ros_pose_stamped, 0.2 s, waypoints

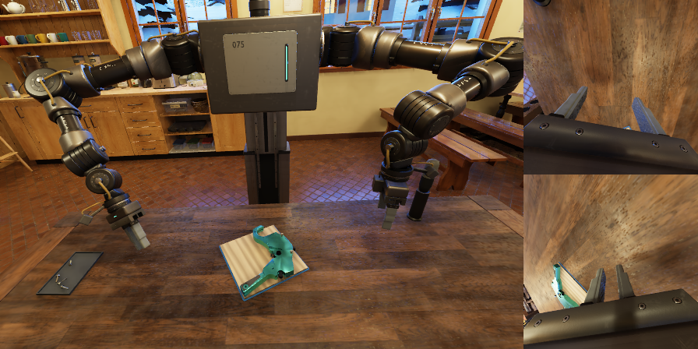R 434 -357 80, 33 42 -85, -26 -82 -51, 20. L 390 335 142, 0 -1 -100, 97 -25 0, 80. Base. Camera 913 33 572, -87 -5 -49, -3 100 -5
right_pose: {position: {x: 0.4337, y: -0.3572, z: 0.0803}, orientation: {x: -0.945, y: 0.171, z: -0.130, w: 0.245}}
right_gripper: {position: 0.0202}
left_pose: {position: {x: 0.3898, y: 0.3349, z: 0.1422}, orientation: {x: 0.791, y: 0.611, z: -0.003, w: 0.002}}
left_gripper: {position: 0.0801}
base: {forward: 0.0000, left: 0.0000, turn_left: 0.000}

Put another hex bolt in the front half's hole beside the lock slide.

right_pose: {position: {x: 0.4435, y: -0.4103, z: 0.0794}, orientation: {x: -0.957, y: 0.094, z: -0.171, w: 0.214}}
left_pose: {position: {x: 0.3897, y: 0.3349, z: 0.1421}, orientation: {x: 0.791, y: 0.611, z: -0.002, w: 0.002}}
